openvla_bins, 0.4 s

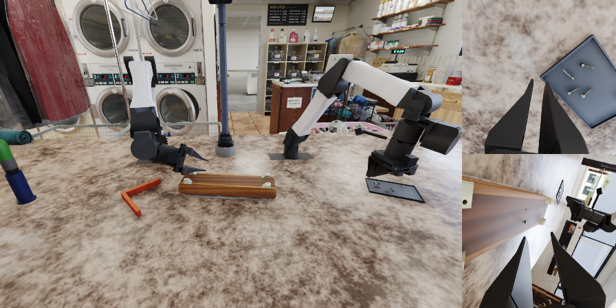R -86 36 668, 93 29 24, 28 -96 5, 28. L 458 64 679, -7 87 48, 97 -5 22, 14. Camera 1167, -1 -91 -41

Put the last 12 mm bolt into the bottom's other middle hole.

128 128 128 128 128 128 95 199 132 134 114 160 135 48
